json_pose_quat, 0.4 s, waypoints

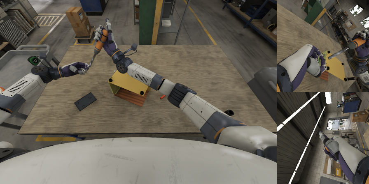R 615 207 493, -6 67 74, 99 15 -6, 0, tips 67 95 79, 21 41 78, 5 37 73, -11 33 70, -29 44 75. L 557 299 278, -11 -98 -19, -96 6 25, 0, tips 18 -41 106, 19 -53 107, 7 -45 63, -10 -43 56, -22 -42 51. Base. Head 0 58. Camera 119 0 721, 53 0 -85, 0 -100 0
{"right": {"position": [0.615, 0.207, 0.493], "rotation": [0.715, -0.255, -0.257, -0.598], "gripper": 0.000, "thumb": [0.067, 0.095, 0.079], "index": [0.021, 0.041, 0.078], "middle": [0.005, 0.037, 0.073], "ring": [-0.011, 0.033, 0.070], "little": [-0.029, 0.044, 0.075]}, "left": {"position": [0.557, 0.299, 0.278], "rotation": [0.527, 0.584, -0.504, 0.357], "gripper": 0.000, "thumb": [0.018, -0.041, 0.106], "index": [0.019, -0.053, 0.107], "middle": [0.007, -0.045, 0.063], "ring": [-0.010, -0.043, 0.056], "little": [-0.022, -0.042, 0.051]}, "base": [0.000, 0.000, 0.000], "head": [-0.001, 1.011]}

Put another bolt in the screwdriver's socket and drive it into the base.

{"right": {"position": [0.615, 0.208, 0.494], "rotation": [0.715, -0.255, -0.256, -0.598], "thumb": [0.064, 0.096, 0.080], "index": [0.021, 0.041, 0.073], "middle": [0.005, 0.038, 0.068], "ring": [-0.011, 0.035, 0.065], "little": [-0.029, 0.043, 0.072]}, "left": {"position": [0.556, 0.298, 0.279], "rotation": [0.461, 0.614, -0.498, 0.404], "thumb": [0.019, -0.045, 0.104], "index": [0.020, -0.048, 0.104], "middle": [0.007, -0.044, 0.063], "ring": [-0.010, -0.042, 0.056], "little": [-0.021, -0.042, 0.051]}}
